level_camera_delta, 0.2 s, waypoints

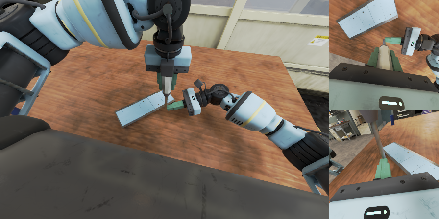R 21 407 262, -96 25 -15, -15 0 99, 0. L 7 270 261, -1 100 0, 100 1 -6, 30. Base. Camera 1257, 0 85 53, 100 0 0

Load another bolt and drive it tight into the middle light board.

R499498500500500501500 L502502499500500498485 B500500500
